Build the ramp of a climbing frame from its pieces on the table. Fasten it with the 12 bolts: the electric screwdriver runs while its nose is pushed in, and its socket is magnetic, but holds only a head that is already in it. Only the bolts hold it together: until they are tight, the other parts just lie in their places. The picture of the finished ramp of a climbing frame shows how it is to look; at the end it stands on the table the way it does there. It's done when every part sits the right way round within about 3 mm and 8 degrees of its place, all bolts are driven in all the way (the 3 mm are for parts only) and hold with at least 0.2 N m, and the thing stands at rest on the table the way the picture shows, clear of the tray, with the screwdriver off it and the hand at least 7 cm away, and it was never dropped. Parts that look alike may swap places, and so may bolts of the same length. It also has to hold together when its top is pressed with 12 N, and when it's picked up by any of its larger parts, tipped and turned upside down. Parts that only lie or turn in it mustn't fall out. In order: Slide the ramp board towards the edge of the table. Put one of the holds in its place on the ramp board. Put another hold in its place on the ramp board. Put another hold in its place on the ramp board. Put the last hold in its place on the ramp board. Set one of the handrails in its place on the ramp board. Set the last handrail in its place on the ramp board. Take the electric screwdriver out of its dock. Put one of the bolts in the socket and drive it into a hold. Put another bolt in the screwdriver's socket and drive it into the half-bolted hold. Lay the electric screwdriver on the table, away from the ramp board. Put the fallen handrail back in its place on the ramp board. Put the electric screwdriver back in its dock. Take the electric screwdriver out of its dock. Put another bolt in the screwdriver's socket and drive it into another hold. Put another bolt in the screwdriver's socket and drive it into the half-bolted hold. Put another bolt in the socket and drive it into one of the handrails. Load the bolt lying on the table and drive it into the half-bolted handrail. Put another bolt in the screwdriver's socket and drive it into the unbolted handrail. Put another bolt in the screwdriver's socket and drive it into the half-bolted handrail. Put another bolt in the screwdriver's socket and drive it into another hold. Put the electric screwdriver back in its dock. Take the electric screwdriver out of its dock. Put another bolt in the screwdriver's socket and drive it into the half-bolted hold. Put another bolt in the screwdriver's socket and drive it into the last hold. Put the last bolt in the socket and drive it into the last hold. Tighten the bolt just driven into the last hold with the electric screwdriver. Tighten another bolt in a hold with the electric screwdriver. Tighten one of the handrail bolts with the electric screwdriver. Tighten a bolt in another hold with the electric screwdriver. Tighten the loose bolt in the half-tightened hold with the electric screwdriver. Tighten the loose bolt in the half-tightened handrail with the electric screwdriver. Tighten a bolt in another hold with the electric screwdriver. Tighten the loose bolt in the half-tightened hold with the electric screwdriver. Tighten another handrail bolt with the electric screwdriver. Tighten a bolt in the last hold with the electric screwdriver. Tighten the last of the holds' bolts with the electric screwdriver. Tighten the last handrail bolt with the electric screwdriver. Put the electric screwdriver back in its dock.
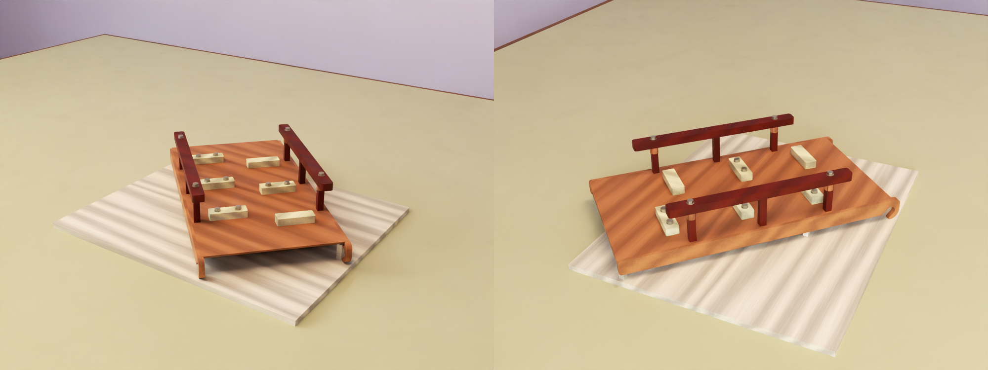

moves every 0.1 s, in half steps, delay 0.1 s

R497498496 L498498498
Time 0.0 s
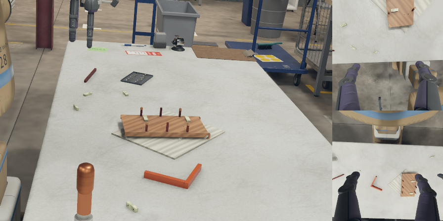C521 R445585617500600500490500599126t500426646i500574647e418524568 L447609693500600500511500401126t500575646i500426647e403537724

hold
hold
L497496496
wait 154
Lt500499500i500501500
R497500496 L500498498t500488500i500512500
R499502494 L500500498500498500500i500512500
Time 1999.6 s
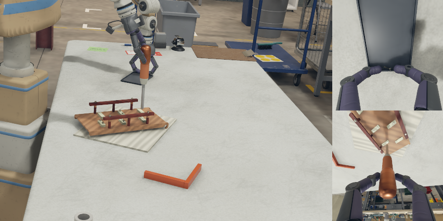C521 R493620688543590496514498599029t500477645i500522645e424544656 L491681834501600500405501532025t500521630i500480631e454577857

L498502498
hold
Lt500498500i500503499
Lt500496499i500507497
Lt500493497i500511495
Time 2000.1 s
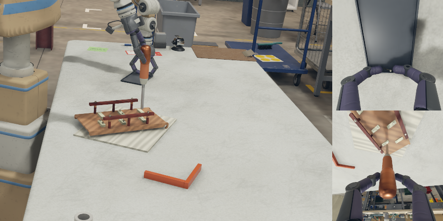C521 R493620688543590496514498599029t500477645i500522645e424544656 L491682834502600500405501533021t500519629i500481630e454578856

Lt500493497i500512495
Lt500494498
Lt500495499i500507498
Lt500496500i500504500
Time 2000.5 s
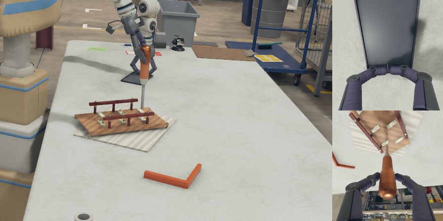C521 R493620688543590496514498599029t500477645i500522645e424544656 L491683834501600500405501533002t500511626i500493625e454578856

L498496498t500497501i500501502
Lt500498501
L498500498t500500501i500498503
Lt500502502i500496504
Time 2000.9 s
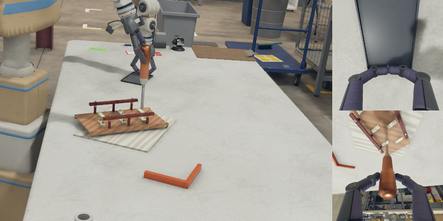C521 R493620688543590496514498599029t500477645i500522645e424544656 L491682833502600500405502533000t500509627i500495626e454578856

Li500494506
L496502501t500502502i500499506
Li500501504
L496504501i500503502
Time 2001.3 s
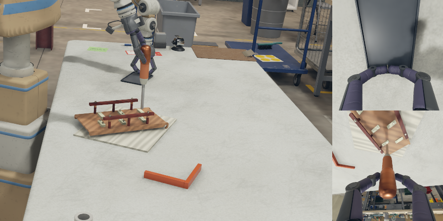C521 R493620688543590496514498599029t500477645i500522645e425544656 L491682833502600500405502533001t500510628i500492629e454578856

Lt500498500i500502499
L496504501t500497499i500503498
L496500499
L498494498t500498500
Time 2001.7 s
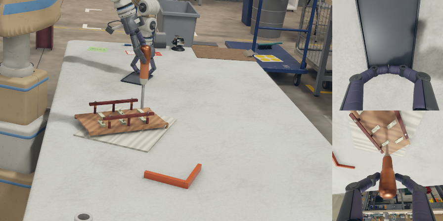C521 R493620688543590496514498599029t500477645i500522645e425544656 L491682833502600500405502532000t500509628i500495629e454578856

L495492495
L494492489
L491494483t500497499i500504498
L490494478i500505498
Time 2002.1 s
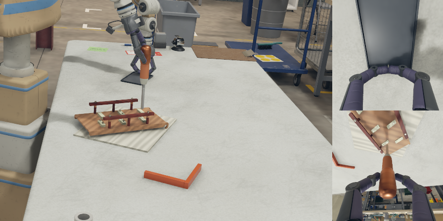C521 R493620688543590496514498599029t500477645i500522645e424544656 L491682833502600500405501533000t500509629i500495629e454577856

L487496476t500497499i500506497
L488496478t500496498i500507496
L490498481t500495498i500508496
L493498487t500496498i500506497
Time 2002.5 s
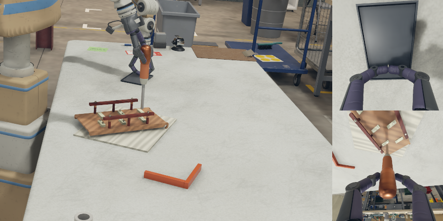C521 R493620688543590496514498599029t500477645i500522645e424544656 L489682829502600500405502533000t500508629i500495630e455578856

Lt500499499i500502499
Lt500502500i500499500
Lt500504500i500496500
Lt500505500i500495500
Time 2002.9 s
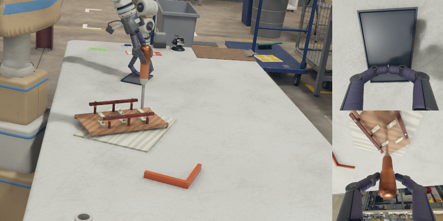C521 R493620688543590496514498599029t500477645i500522645e424544656 L489682827502600500405502532000t500509629i500495630e455578855

L496496499t500502500i500494500
Lt500501500
Lt500500501i500497501
L498496498
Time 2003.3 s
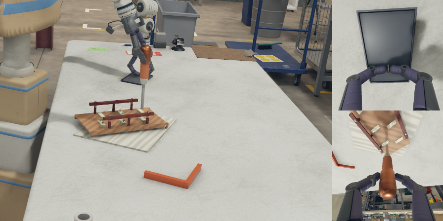C521 R493620688543590496514498599029t500477645i500522645e424544656 L488682827502600500405501533007t500513629i500489630e455578855

L498492498
L498486498
L498474498
L498462498
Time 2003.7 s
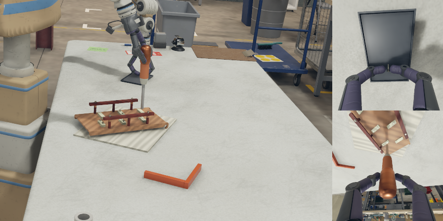C521 R493620688543590496514498599029t500477645i500522645e424544656 L488681827502600500405501533008t500513630i500488631e455578855

L500454498
L498452500
L498460500
L496472499
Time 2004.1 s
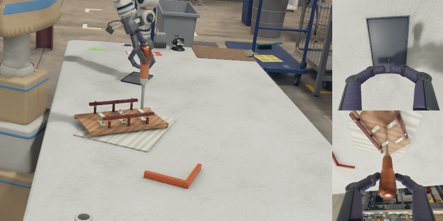C521 R493620688543590496514498599029t500477645i500522645e424544656 L489672827502600500405502533008t500513630i500488631e454574858

hold
L498494498
hold
hold
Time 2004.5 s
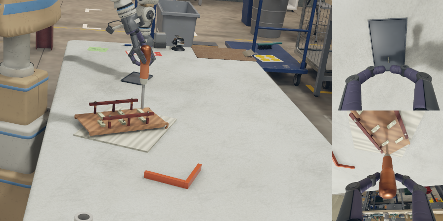C521 R493620688543590496514498599029t500477645i500522645e424544656 L489670827502600500405502532008t500513630i500488631e454572859

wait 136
L496496499500504500500
L496496499500516500500
L496498499500532500500e506492491
L498500498502552500500
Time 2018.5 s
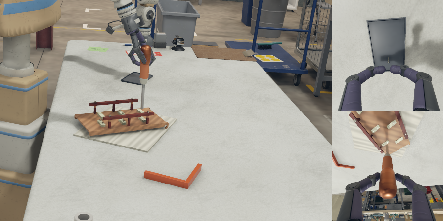C521 R493620688543590496514498599029t500477645i500522645e424544656 L488670826501600500407501537008t500513630i500488631e454572859

L498500498502568500500
L496502499500580500500
L496500501500584500500
L496500501500584500500
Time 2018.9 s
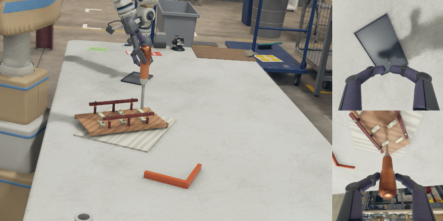C521 R493620688543590496514498599029t500477645i500522645e425543656 L488671826501600500432501574008t500513630i500488631e455571857

L498500498502584500500
L498500498502586500500e510490490
Re501500506 L498502498500586500500
L498500498500586500500
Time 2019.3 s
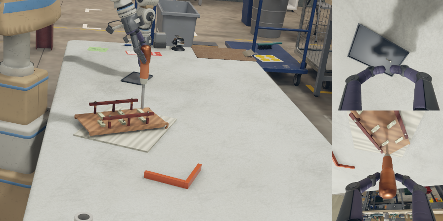C521 R493620688543590496514498599029t500477645i500522645e425544656 L488671827501600500486500599008t500513630i500488631e456569857

L498498498500584498500
L496502501502584500500
L496500501502584500500
L498500498500584500500
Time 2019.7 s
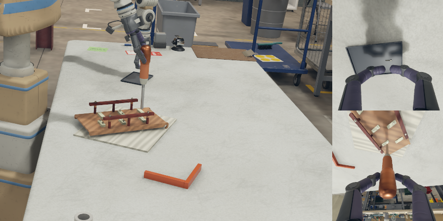C521 R493620688543590496514498599029t500477645i500522645e424543656 L488672827501600499538500592008t500513630i500488631e457568856

L495500497500586500500
L496500499500586500500
L498500498500584500500e503506493
L498502498500584500500
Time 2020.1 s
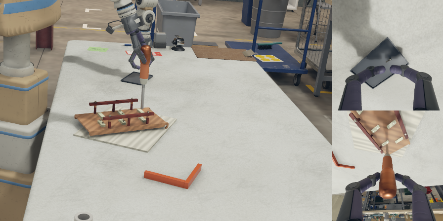C521 R493620688543590496514498599029t500477645i500522645e424543656 L488673826500600500588500548008t500513630i500488631e458566854

L498502500500584500500
L498502500500578498500e503506495
L498498500500566498500e500512500
L496498501502550500500
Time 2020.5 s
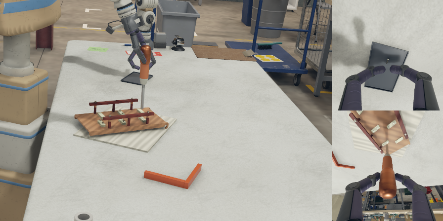C521 R493620688543590496514498599029t500477645i500522645e424543656 L489674826500600500600500491008t500513630i500488631e458567854

L498498498502530500500
L497498496500514500500
hold
hold
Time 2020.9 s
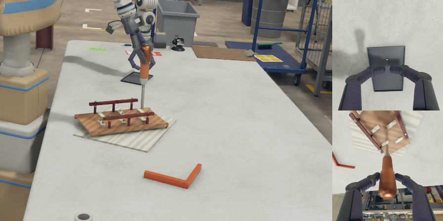C521 R493620688543590496514498599029t500477645i500522645e424543656 L488675826500600500594500467008t500513630i500488631e458568854

hold
hold
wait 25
L498500500
L498506500500502500500
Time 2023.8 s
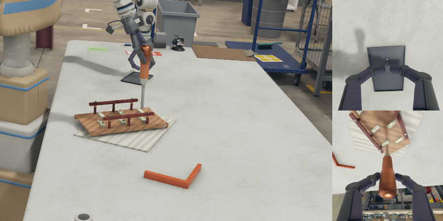C521 R493620688543590496514498599029t500477645i500522645e424543656 L488675826500600500594500467008t500513630i500488631e458568854

L496516499500504500500
L496524499500506498500
L496528499500506498500
L496522499500504500500
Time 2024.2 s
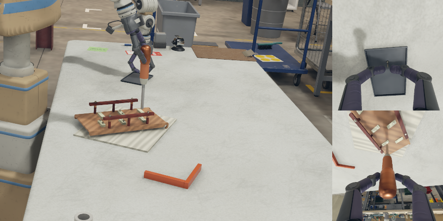C521 R493620688543590496514498599029t500477645i500522645e424543656 L488679826500600500593500464008t500513630i500488631e458570853

L495514497500504500500
L498506498
L498502498t500499500i500501500
L498502498
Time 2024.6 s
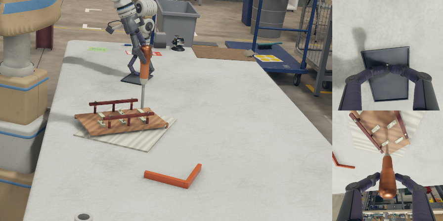C521 R493620688543590496514498599029t500477645i500522645e424543656 L488682826500600500592500462008t500512630i500488630e458572852

L496504499i500502499
Lt500496498i500507497
Lt500493496i500511494
Lt500493496i500511494
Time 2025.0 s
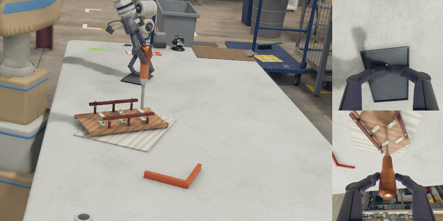C521 R493620688543590496514498599029t500477645i500522645e425543656 L488682826500600500592500462003t500510628i500491629e458573852

Lt500494498i500509496
L496500501
L496502501
Li500509495
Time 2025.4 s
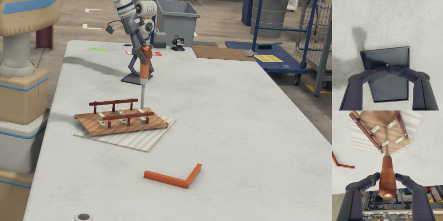C521 R493620688543590496514498599029t500477645i500522645e424543656 L488682826500600500592500462000t500508627i500493628e458573852

L496504501
hold
L496502501
L496498501
L496494501
L496488501
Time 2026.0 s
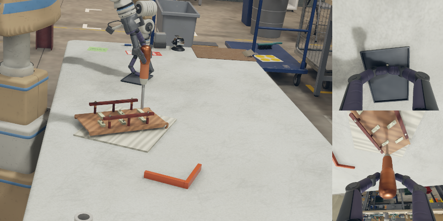C521 R493620688543590496514498599029t500477645i500522645e425543656 L488682826500600500592500462000t500508628i500493628e458573852

L496484499
L495484497t500493497i500511494
L497480496500496500500
L499470494500490500500i500511493
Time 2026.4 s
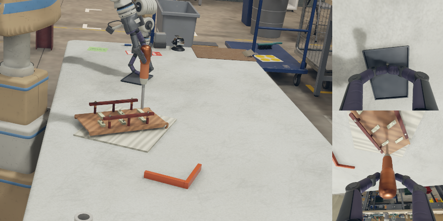C521 R493620688543590496514498599029t500477645i500522645e424543656 L488681826500600500592500462000t500507628i500493629e458571852

L495464485500476500500
L494466471502454500500
L494470458502432500500t500494496
R496494499 L495478450500416502500
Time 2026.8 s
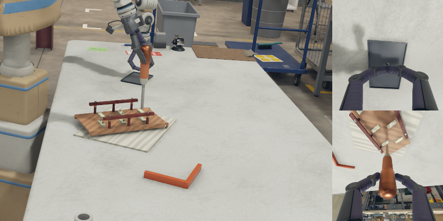C521 R493620688543590496514498599029t500477645i500522645e424543656 L488674822501600500599500485000t500506628i500493629e458569853

R496486499 L494486446500408502500t500495497i500510494
R496474499 L495490444500404500500t500498499i500506497
R494464501502498500500 L493492444500402500500t500499500i500504498e518512464
R489458508506498499500 L494492446500402500500
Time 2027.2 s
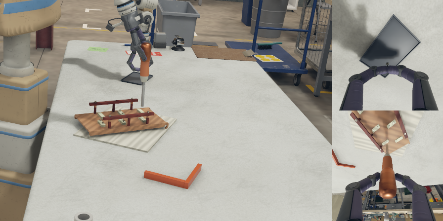C521 R493617688543590496514498599029t500477645i500522645e424542656 L487672811500600500588500548000t500507629i500494629e460571849

R483462516512496498500 L494492446500406500500
R476472525517492495500 L493492444500406500500t500498499
R472486534523490494500 L493494442500404502500i500504497
R469496539527490491500e483518452 L493494442499400506500
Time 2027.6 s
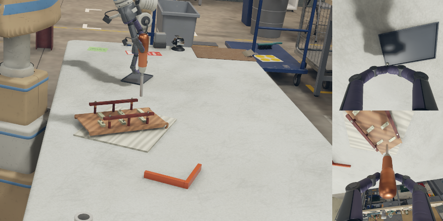C521 R490611692546589506509489599029t500477645i500522645e421540652 L486671800500600500538500592000t500507629i500494630e463574842

R471502540529490490500 L496494446498400513500
R469506542529488490500 L495494444496396523500
R469508542529488490500 L496496446491394530500e509508453
R470510544528488489500 L494496448486394535500
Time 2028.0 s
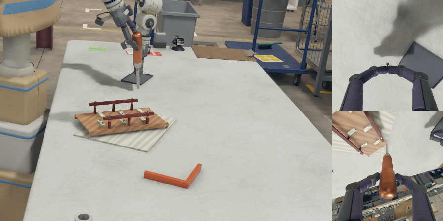C521 R485612702550583526501469595029t500477645i500522645e418545642 L485670789489599495467501594000t500507629i500494629e465578833

R468510545530490486500 L495494450478394535500
R466512545528490487500 L493496452472396534500
R464514547528490487500 L493496454468402533500
R467520551528490487500 L493498452465416529500
